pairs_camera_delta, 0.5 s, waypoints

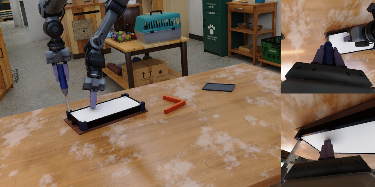R -212 55 1447, -2 98 -20, 95 8 30, 0. L -329 -66 1374, 10 94 34, 98 -15 12, 30. Base. Camera 583, -10 -93 -35

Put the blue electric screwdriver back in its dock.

R: position x=+0 y=+1 z=+1 rotation rx=+0.1 ry=+0.1 rz=+0.1 grip=+1 | L: position x=+1 y=+2 z=+0 rotation rx=-0.2 ry=+0.0 rz=+0.1 grip=-30
